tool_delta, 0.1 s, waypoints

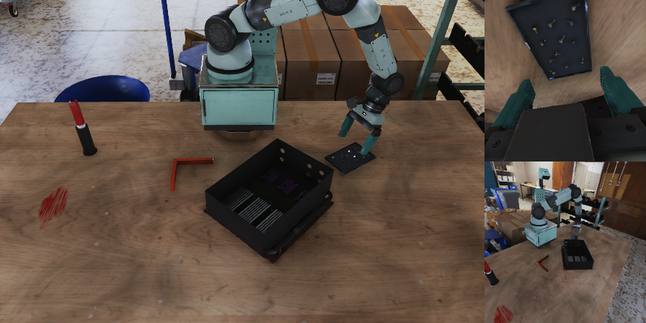R 364 820 991, -31 94 -17, 50 1 -87, 93. Camera 897, 0 67 74, 100 0 0

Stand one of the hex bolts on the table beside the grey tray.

R517500507497497495500
